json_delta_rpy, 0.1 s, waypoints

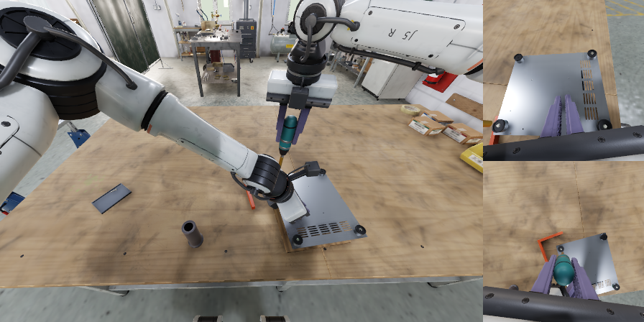R 515 -126 280, 13 -4 -99, -26 -96 0, 33. L 394 -185 106, 16 -57 -81, -96 -27 0, 9. Base. Head 0 45. Camera 152 0 552, 71 0 -71, 0 -100 0

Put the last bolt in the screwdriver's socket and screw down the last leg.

{"right": {"position": {"x": -17.4, "y": -5.1, "z": 11.0}, "grip": 0.00}, "left": {"position": {"x": 1.0, "y": 4.8, "z": 13.7}, "rotation": {"roll": 0.0, "pitch": -0.1, "yaw": 0.0}, "grip": 0.00}, "base": {"forward": 0.2, "left": 0.0, "turn_left": 0.0}}
